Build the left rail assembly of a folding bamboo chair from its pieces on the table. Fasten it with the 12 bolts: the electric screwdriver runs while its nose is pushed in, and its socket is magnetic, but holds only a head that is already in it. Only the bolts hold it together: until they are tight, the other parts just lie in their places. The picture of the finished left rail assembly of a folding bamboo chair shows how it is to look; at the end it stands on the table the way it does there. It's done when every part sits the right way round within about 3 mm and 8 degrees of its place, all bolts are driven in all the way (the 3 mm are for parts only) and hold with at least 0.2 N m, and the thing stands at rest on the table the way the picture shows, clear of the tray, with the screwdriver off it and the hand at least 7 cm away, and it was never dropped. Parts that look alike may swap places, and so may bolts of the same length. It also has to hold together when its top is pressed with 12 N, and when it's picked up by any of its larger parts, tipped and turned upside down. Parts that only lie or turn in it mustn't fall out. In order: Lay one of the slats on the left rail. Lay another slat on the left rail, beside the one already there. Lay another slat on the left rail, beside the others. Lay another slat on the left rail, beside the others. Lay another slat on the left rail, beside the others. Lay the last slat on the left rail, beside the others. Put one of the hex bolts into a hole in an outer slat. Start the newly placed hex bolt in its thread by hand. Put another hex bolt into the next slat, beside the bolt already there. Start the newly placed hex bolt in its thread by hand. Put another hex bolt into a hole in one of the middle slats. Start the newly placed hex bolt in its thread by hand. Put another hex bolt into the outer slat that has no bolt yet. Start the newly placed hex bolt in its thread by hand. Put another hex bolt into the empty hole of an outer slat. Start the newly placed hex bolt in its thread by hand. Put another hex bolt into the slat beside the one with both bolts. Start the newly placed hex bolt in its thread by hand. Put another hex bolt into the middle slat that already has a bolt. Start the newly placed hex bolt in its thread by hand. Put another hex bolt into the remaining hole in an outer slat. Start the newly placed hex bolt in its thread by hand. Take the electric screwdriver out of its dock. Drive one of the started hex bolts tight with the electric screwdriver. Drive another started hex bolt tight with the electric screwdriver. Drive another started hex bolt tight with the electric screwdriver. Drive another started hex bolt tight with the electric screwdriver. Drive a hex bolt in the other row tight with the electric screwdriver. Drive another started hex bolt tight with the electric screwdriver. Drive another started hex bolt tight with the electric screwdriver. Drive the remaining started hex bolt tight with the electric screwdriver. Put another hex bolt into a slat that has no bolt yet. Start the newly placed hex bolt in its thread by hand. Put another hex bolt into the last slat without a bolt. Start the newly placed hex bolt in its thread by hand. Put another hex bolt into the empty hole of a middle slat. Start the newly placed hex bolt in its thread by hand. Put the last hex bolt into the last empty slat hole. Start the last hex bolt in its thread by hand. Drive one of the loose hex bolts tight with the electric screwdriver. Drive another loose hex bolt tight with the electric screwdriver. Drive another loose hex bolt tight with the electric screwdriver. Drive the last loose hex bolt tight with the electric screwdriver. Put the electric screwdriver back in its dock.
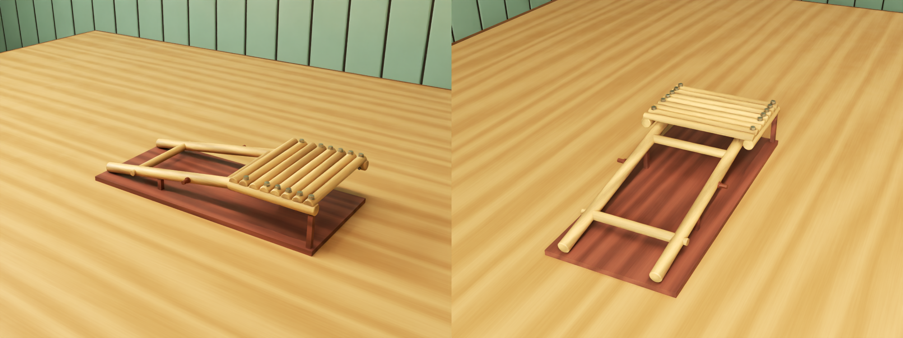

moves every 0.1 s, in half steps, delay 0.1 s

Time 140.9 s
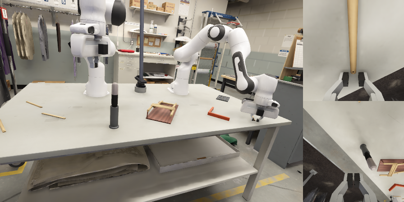C519 R446528415500600501529499596003e413438523 L676600485500600501593501463018e620473554

hold
L500502500
L500502500
hold
L498502500
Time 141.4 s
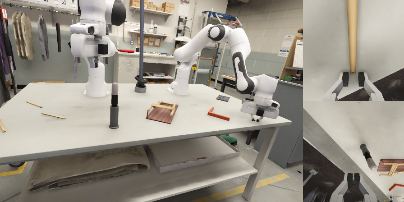C519 R446528415500600501529499596003e413438523 L676600485500600501593501463018e620474554

L500504500
hold
L500500500
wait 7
L500500500500500500495
hold
L500500500500500500495
